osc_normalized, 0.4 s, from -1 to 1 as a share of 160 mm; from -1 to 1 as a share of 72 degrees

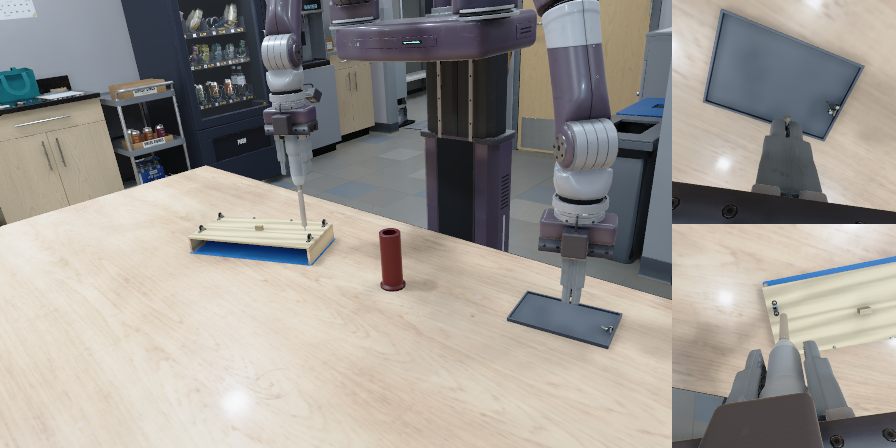R 437 -6 200, 2 0 -100, 43 -90 0, 36. L 362 531 68, 0 0 -100, -33 94 0, 2. Base. Camera 1031 804 487, -59 -70 -39, -73 67 -10

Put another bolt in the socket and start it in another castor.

[0.000, 0.000, 0.000, 0.000, 0.000, 0.000, 1.00, 0.125, -0.378, 0.208, -0.107, -0.008, 0.164, 1.00, 0.000, 0.000, 0.000]
